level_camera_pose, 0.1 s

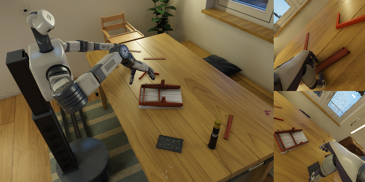R -23 646 893, 0 100 0, 92 0 40, 96, tips 15 -12 123, 21 106 124, 4 106 125, -13 107 122, -28 104 102. L -136 1040 1686, 0 100 0, -99 0 -17, 24, tips 16 -20 106, 16 -74 108, 6 -44 74, -10 -40 66, -21 -39 60. Base. Camera 1037, -4 63 78, 100 7 0
R494661473500600500592500540096t500500500i500500500m500500500r500500500l500500500 L466760671500600500401500483024t500500500i500500500m500500500r500500500l500500500 B500500500

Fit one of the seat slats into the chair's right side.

L466761671500600500401500483016t500494499i501507498m500500497r500500497l501500497
